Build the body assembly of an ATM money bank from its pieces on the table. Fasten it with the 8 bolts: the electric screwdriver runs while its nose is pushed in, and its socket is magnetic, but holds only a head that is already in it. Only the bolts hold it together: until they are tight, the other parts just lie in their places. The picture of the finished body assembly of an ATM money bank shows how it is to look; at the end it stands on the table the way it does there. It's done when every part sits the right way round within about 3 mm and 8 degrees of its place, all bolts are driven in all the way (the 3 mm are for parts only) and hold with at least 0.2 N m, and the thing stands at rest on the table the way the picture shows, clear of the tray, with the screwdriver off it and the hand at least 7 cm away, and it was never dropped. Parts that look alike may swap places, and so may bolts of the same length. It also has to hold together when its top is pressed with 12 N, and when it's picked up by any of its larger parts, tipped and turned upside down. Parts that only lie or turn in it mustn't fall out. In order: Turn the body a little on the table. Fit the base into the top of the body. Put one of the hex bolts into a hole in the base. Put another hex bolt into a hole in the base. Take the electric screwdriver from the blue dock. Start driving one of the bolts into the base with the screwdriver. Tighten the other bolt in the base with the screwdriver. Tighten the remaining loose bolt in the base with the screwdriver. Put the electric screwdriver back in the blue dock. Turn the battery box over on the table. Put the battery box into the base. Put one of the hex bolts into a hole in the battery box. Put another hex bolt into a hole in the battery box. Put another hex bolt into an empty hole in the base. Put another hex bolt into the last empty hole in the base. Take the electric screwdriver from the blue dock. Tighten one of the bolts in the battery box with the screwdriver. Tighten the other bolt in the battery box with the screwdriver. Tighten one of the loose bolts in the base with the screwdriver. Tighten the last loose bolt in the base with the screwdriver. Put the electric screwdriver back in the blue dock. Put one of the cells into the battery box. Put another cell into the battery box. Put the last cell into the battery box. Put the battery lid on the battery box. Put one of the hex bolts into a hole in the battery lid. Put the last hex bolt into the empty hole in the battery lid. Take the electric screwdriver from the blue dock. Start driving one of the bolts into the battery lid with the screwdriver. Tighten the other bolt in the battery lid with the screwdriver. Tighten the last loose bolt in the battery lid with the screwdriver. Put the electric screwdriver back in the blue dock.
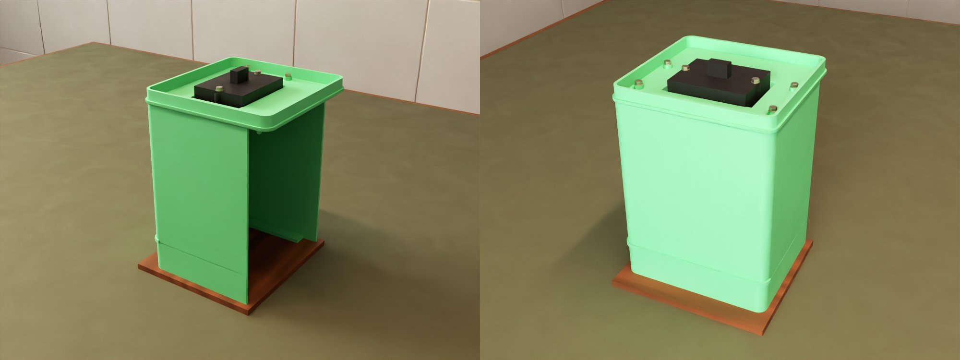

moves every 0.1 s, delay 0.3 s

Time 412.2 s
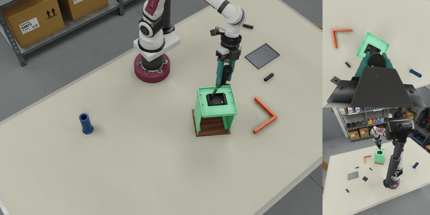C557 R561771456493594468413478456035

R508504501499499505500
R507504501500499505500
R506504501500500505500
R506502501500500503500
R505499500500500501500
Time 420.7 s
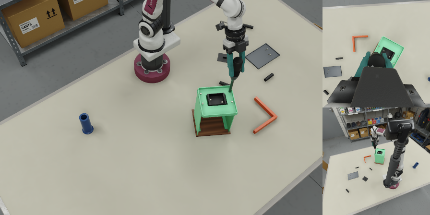C557 R573768462516594469410501456035

R501505499
R500506499
hold
R500505500
hold
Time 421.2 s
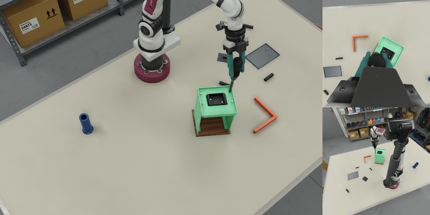C557 R573768462516594470410501456035

hold
R500506499
hold
hold
hold
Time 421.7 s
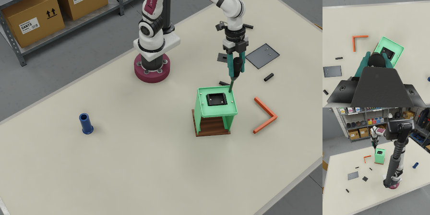C557 R573768462516594469410501455035

hold
hold
hold
hold
hold
hold
R500505500
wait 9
R501503499
R501500499
R500499499500500499500
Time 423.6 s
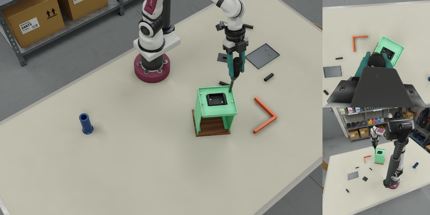C557 R573768462516594469410501456035

R498499499500500498500
R495500499500500496500
R493501499500500495500
R492501499500501494500
R492501499500501494500
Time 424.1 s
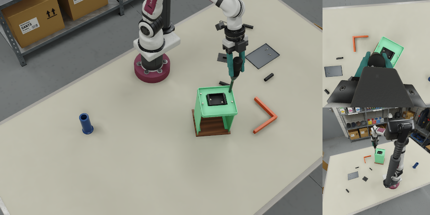C557 R572767462518594470411503455035

R492502499500500494500
R492502499501500495500
R492502499501500494500
R491502499501500494500
R491502499501500494500
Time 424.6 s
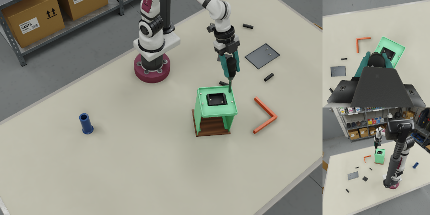C557 R568767462530591471412515456035

R492503499501500494500
R492503500501500495500
R492503500500501495500
R492503500501501495500
R492503499501500495500
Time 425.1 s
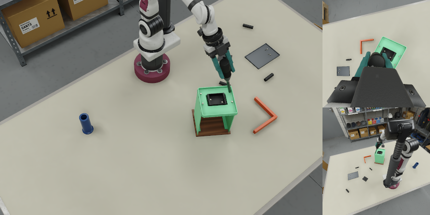C557 R564768461542586472415527455035

R493504499501500495500
R493503499501500496500
R494502499500500498500
R494500500500500500500
R493493499
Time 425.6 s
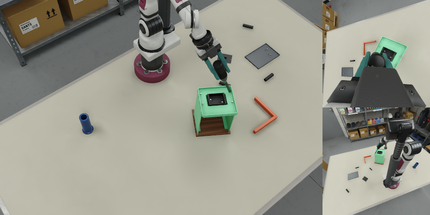C557 R560769461552581473419538456035

R493486498
R489482489500498507500
R483482479499496516500
R478485471498498524500
R476490468496502526500
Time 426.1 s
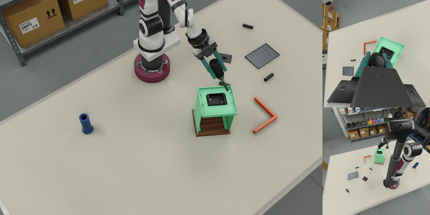C557 R556765459550583474418535455035

R482497475496503520500
R490505485497503512500
R496505493
R499501498499500502500
hold
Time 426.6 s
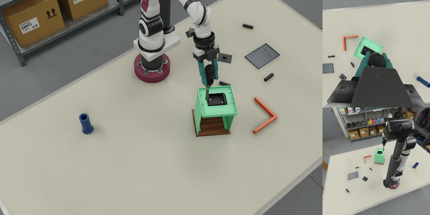C557 R546762447517594471410502455035

hold
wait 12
R499503502
R497507504
R498508504
R499507502
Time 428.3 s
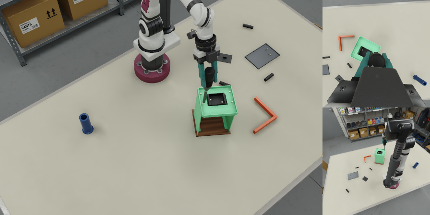C557 R546762447515594470410500455035

R500505501
R500502500
hold
hold
R500502500
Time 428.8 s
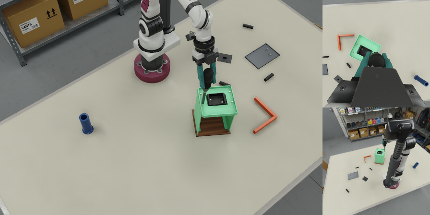C557 R545766448515594470410500455035

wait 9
R500503500
R500505500
R500505500
R500505500
R500504499
R500505499
